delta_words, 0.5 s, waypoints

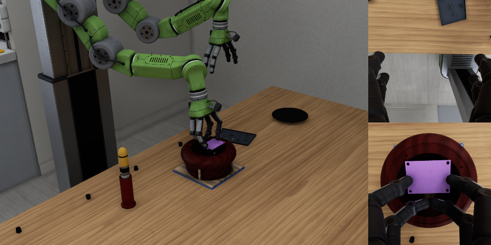R 50 763 1442, 16 97 -16, -69 0 -72, 48, tips 18 -32 146, 18 32 146, -18 7 140, -18 -8 140. L 121 624 1822, 0 100 0, -69 0 -72, 126, tips 18 74 147, 18 -74 147, -18 -74 147, -18 74 147. Base. Camera 883, -2 43 90, 100 4 0

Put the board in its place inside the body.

R left 2 down 27 away 4 tipright 1 close 15t500520494i500473492m500500500r500500500 L right 0 tipaway 0 B500500500
